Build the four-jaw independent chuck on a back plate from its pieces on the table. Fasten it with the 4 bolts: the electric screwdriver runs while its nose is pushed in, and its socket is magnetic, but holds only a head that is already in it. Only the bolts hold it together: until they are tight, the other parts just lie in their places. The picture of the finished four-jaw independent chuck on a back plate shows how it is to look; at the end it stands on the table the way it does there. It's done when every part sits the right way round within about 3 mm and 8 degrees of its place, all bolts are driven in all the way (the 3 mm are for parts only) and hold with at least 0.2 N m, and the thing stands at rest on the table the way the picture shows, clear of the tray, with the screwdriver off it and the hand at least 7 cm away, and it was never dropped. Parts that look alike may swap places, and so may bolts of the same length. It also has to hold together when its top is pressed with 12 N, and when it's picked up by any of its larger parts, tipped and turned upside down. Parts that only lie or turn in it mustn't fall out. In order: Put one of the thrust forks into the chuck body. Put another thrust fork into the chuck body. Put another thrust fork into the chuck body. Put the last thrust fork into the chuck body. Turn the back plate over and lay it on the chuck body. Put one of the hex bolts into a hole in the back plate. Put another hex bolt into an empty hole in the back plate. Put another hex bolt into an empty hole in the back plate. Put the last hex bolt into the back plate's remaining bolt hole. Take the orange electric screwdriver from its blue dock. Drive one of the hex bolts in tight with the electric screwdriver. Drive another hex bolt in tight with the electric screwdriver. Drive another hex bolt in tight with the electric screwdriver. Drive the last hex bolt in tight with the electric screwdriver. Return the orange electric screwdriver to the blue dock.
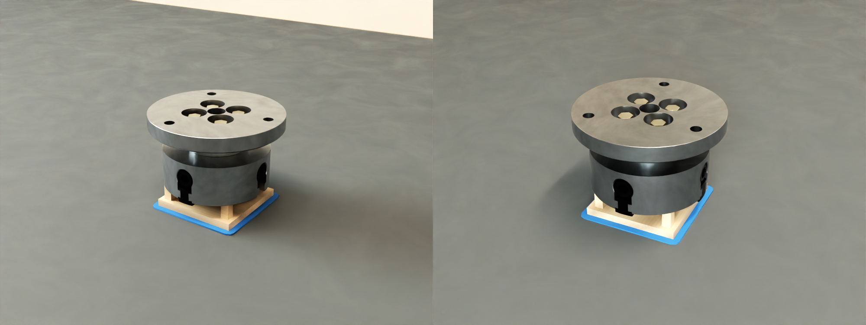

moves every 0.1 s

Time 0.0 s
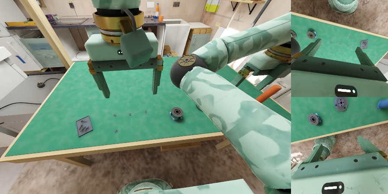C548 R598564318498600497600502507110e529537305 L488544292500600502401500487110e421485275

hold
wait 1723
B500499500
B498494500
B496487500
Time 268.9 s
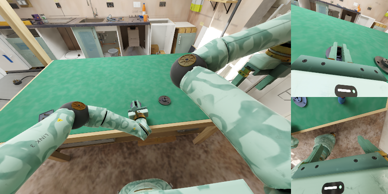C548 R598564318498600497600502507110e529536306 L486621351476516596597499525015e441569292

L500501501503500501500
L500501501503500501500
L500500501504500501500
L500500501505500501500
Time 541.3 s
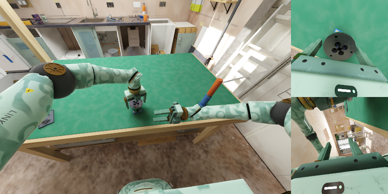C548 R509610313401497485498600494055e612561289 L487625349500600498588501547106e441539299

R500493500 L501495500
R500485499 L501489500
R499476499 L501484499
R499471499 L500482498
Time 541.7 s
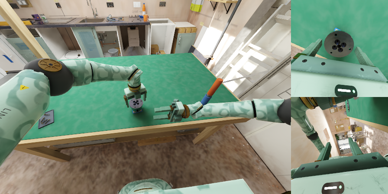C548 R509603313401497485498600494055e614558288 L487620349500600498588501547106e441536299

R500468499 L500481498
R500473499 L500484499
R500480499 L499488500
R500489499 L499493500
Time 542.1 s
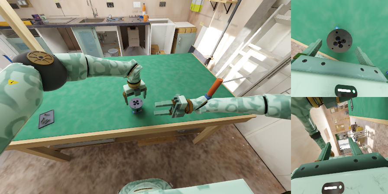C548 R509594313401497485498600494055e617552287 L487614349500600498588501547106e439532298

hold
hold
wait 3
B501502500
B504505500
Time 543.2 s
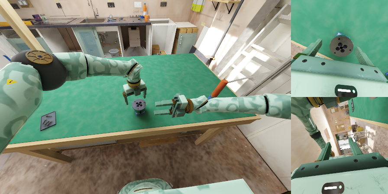C548 R509593313401497485498600494055e617552287 L487614349500600498588501547106e439531298

B521526500
B522528500
B523530500
R500499499 B524531500
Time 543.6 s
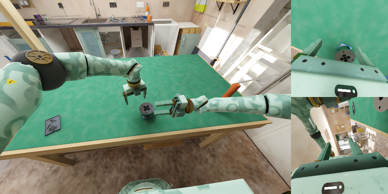C548 R509593313401497485498600494055e615552287 L487614348500600498588501547106e438531299

B524530500
B523529500
B522528500
B520525500
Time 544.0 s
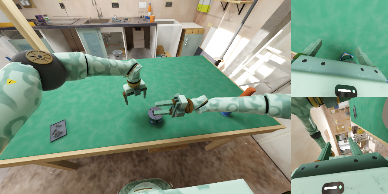C548 R509593313401497485498600494055e617552286 L487614348500600498588501547106e439531298

B517521500
B513517500
B510513500
B506508500
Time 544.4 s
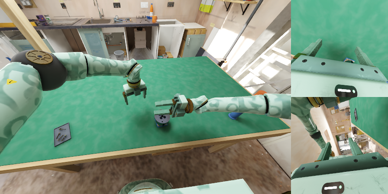C548 R509593313401497485498600494055e617552286 L487614348500600498588501547106e440531298

hold
hold
hold
hold
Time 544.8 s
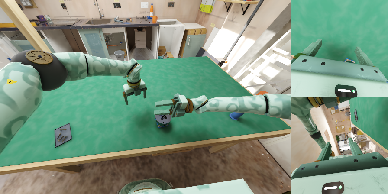C548 R509593313401497485497600494055e617552287 L487614349500600498588501547106e439531298

hold
hold
hold
hold
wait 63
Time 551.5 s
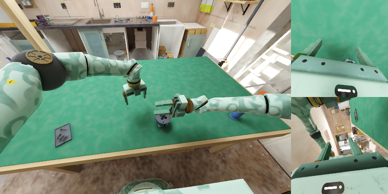C548 R509593313401497485498600494055e617552287 L487614349500600498588501547106e439531298

R501499500500500500496 L499500499500501500500
R507499500 L495500497499504498500
R514499501 L489500495498508496460
R523499503 L480501492496513493460
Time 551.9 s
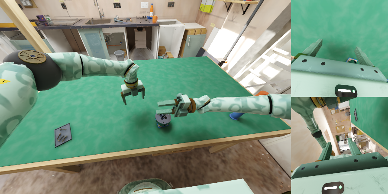C548 R513593313401497485497600494051e619551285 L484614347504600496592498540089e436531298

R531499504 L472501489495519490460
R541499505 L463502484495525487460
R547498506 L457502480495528484460
R550499506 L455503479496528483488
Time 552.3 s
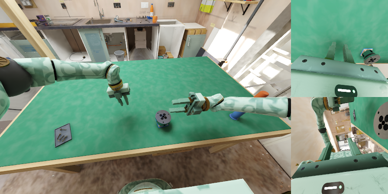C548 R531592316401497485498600494051e625548278 L469615340520597485598481506023e417533295

R551500506 L453504480498528482500
R551500506 L453503482501527482500
R548498505 L455501483504526481500
R543497503 L454501482506524481500
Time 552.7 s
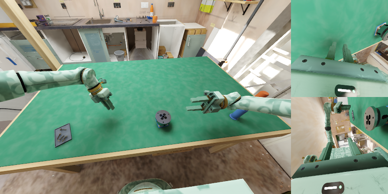C548 R551592318401497485498600494051e629546271 L450615331537590477585457469023e397538285

R536497502 L454502482507523482500
R527497501 L452502482509522483500
R517497501 L453502484511521483500
R509498500 L452502484514519484500
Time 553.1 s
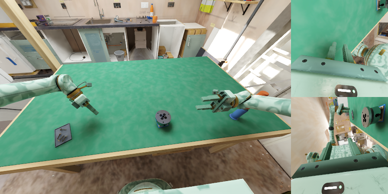C548 R561591319401497485498600494051e631546268 L430616323552582476559446440023e383543273

R503499500 L452503484515518484500
L452504483517518486500
L453505484519517487500
L452506485520516489500
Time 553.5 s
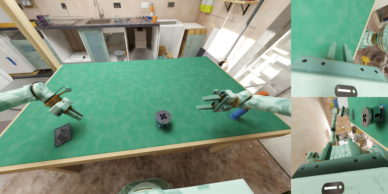C548 R562591319401497485497600494051e631546268 L409617315563576482531455416023e375547262

L451506486521516490500
L451505487522515492500
L452504486522514494500
L458507487521513496500
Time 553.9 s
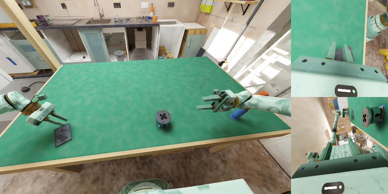C548 R562591319401497485497600494051e631546268 L388620309568573492508482402023e372550255

L466511488518511497500
L477515491513507498500
L485516494508505499500
L493514497
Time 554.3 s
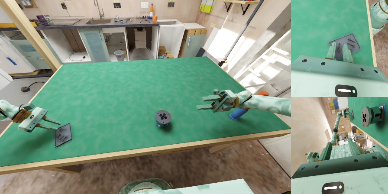C548 R562591319401497485497600494051e631546268 L379626306570572498498498400023e372554254

L497510499
L499506500
hold
L500500499
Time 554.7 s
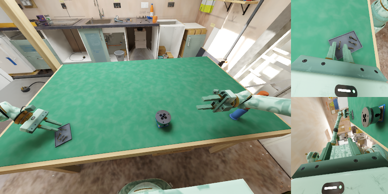C548 R562591319401497485497600494051e631546268 L379629306569572498498498400023e374557256

hold
hold
hold
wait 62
L500500500501500500492
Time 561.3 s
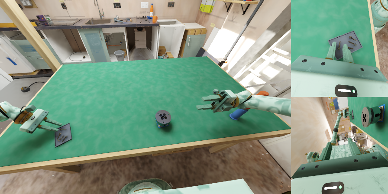C548 R562591319401497485497600494051e631546268 L379629305569572498498498400020e374556256

L501501499
L501502498
L501503498500499500500
L501504498
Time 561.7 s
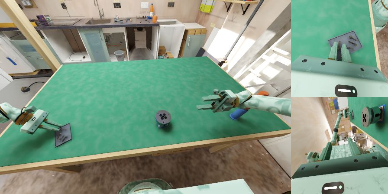C548 R562591319401497485497600494051e631546268 L379630305569572498499499400015e373557255

L500505499
L500504500
L501504500
L501504499
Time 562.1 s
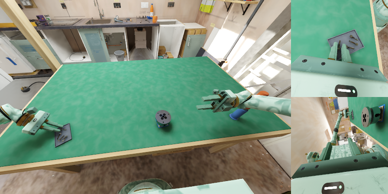C548 R562591319401497485497600494051e631546268 L379632305569572499499499400015e374558255

L501504500
L501504500
L501504500
L500504500
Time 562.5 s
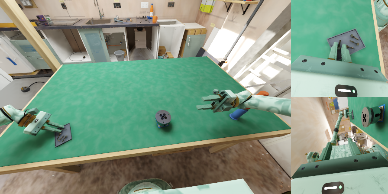C548 R562591319401497485497600494051e631546268 L379633305569572499499499400015e374559256

L500499500
hold
hold
hold
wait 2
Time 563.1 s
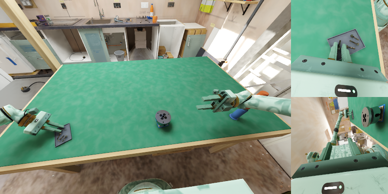C548 R562591319401497485497600494051e631546268 L380633305569572499499499400015e374559256

L500500500500500500486
hold
hold
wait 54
L499497500
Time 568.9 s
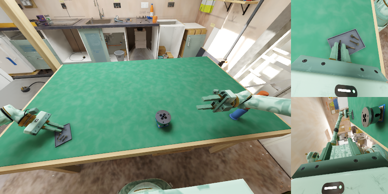C548 R562591319401497485497600494051e631546268 L380633305569572499499499400011e375559256

L499493499
L504487499498498500500
L511483500496496500500
L522481501491493500500
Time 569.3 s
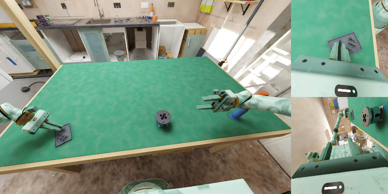C548 R562591319401497485497600494051e631546268 L381629305569572498502496400011e372555253

L533482501487489501500
L542486502483485501500
L549490502480482501500
L553492502479481501500
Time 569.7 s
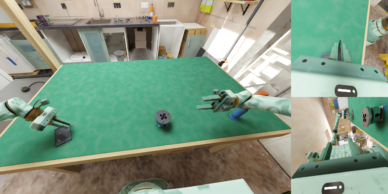C548 R562591319401497485497600494051e631546268 L395623306568573496518477404011e369550248

L554491504479480502500
L554490505479479502500e502494508
L555491505478479502500
L555491505478479503500
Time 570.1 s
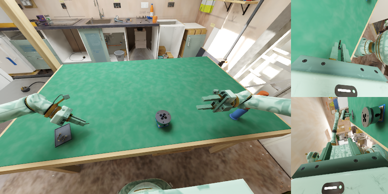C548 R562591319401497485497600494051e631546268 L421619310568573492547449428011e370548251

L555492505478479503500
L556492504479478503500
L555494503479477503500
L555495503478477503500e516496526
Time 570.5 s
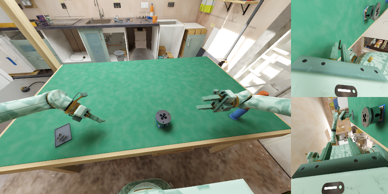C548 R562591319401497485497600494051e631546268 L445616313567574490567435464011e374548259

L556495503478477503500
L555494503478476504500
L552495502479476504500
L552494504479476504500
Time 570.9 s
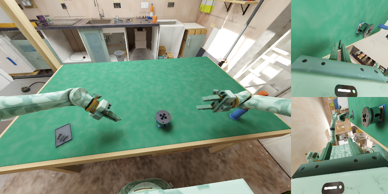C548 R562592319401497485497600494051e631546269 L467614316566574489575434509011e383546272

L553493504478476504500
L553492505478476504500
L552491506478475504500e538487531
L551491506479475505500
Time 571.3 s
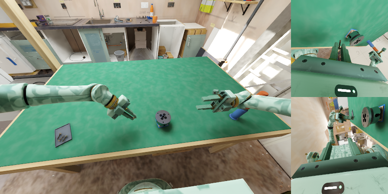C548 R562591319401497485497600494051e631546268 L489612319566574488567449553011e397543285

L552491506479474505500
L555490504478474505500
L554491502478474505500
L552494503480474505500
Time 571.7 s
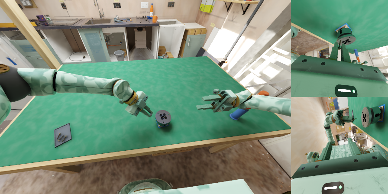C548 R562591319401497485497600494051e631545268 L510609321564576489545475586011e417536295

L548497504481475505500
L537501503485480504500
L526505501489485503500
L515508500493491501500
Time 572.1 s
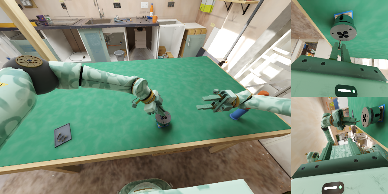C548 R562591319401497485497600494051e631545268 L525610322562578490518498598011e434534298

L507508500497496500500
L502505500499498500500
hold
hold
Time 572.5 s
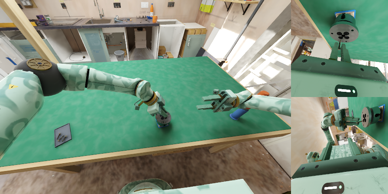C548 R562591319401497485497600494051e631546268 L527612322562577490514501599011e436536298

hold
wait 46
L500500499
L500502499
L500504499
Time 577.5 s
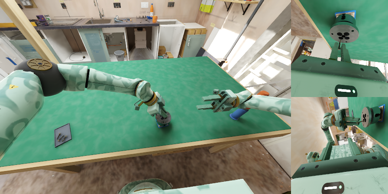C548 R562591319401497485497600494051e631545268 L527613322562578490514501599011e436536298

L500505499500500501500
L500505500
L500505500
L500505500
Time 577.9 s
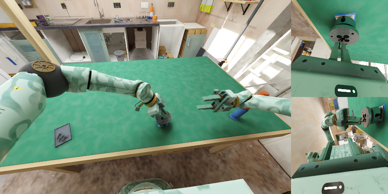C548 R562591319401497485497600494051e631545268 L527616322562578490514502599011e437537298

L500505500
L500505500
L500505500
L500505500
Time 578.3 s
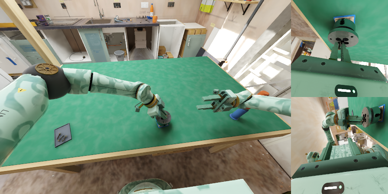C548 R562591319401497485497600494051e631545268 L527618322562578490514501599011e437539298

hold
hold
hold
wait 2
L501500499500500500515
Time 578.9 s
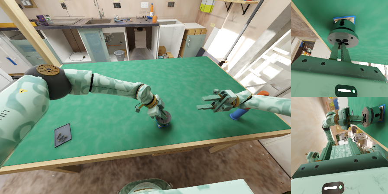C548 R562591319401497485497600494051e631546268 L527618322562578490514501599013e438540298

L501500499500500500504
hold
L499499500
hold
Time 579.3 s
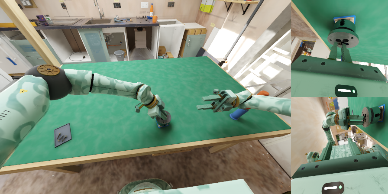C548 R562591319401497485497600494051e631546268 L527618322562578490514502599015e438540298

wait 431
L500498499
L500494499
L496491499501501498500
L489489498502502496500
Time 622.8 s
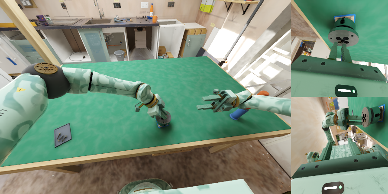C548 R562591319401497485497600494051e631545268 L527616322562578490515501599015e436539298

L479489496505503493507
L468490493508504490500
L460492492511505487500
L455496491514506486500
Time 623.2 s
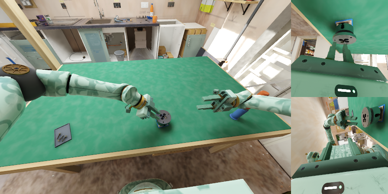C548 R562591319401496485497600494051e631546268 L515612320572570495519488597022e418540295

L453499492516505487500
L450502492518503489500
L449502492519502491500
L447502492521501493500
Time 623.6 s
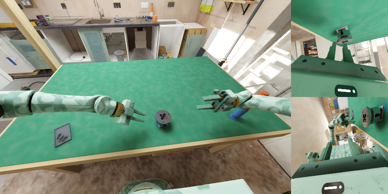C548 R562591319401497485497600494051e631546268 L495612317582557507520460590022e393548281

L447501493522500497500
L446502492523499500500
L447504491523499503500
L446507492523499506500
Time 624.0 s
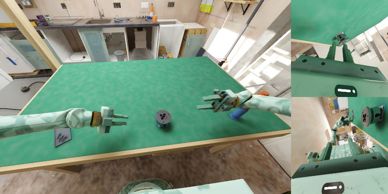C548 R562591319401497485497600494051e631546268 L472612313582551525519433572022e375553260

L447507493523499510500
L448506494523499513500
L447505494523500516500
L445506493522502519500
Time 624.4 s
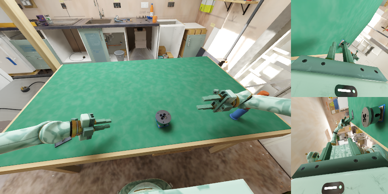C548 R562591319401497485497600494051e631546268 L451614310573553543532418547022e366550241

L444505492521503522500
L445504492520504524500
L445503492520506526500
L445504492518508528500
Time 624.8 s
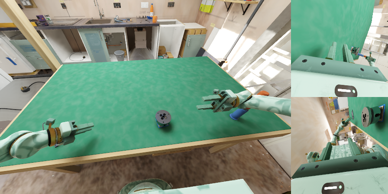C548 R562591319401497485497600494051e631546268 L429615305557560556562424519022e363544224

L445504492516509529500
L446504491514511530500
L447505490513512530500
L449505490512514530500
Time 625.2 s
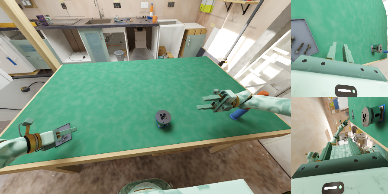C548 R562591319401497485497600494051e631546268 L408617301538568563589455494022e363540212

L454508491510514528500
L459512492508514525500
L466515494506511521500
L476516496504508515500
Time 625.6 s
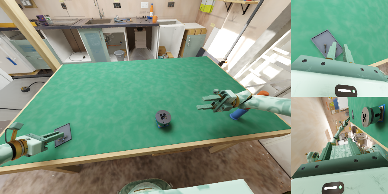C548 R562591319401497485497600494051e631546268 L392623297525572565596491473022e363538208

L486515498502505508500
L494512499
L498508500500500501500
L500503500
